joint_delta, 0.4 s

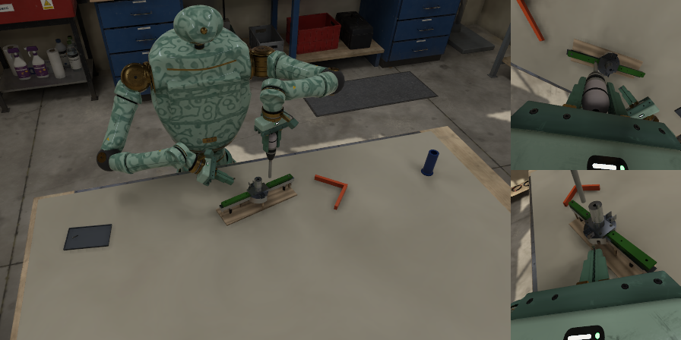R joints 44 32 -54 120 -140 62 -28, 438 21 98, 23 80 -56, 96 -27 0, 2. L joints 107 40 -78 109 145 -128 -45, 471 164 255, 0 0 -100, 32 -95 0, 36. Torso joints 250. Base. Camera 1556 -194 1159, -72 20 -66, 27 96 0

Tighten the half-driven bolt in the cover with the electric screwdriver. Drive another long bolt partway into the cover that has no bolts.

R500500500499500500500498 L525491546465568491429490
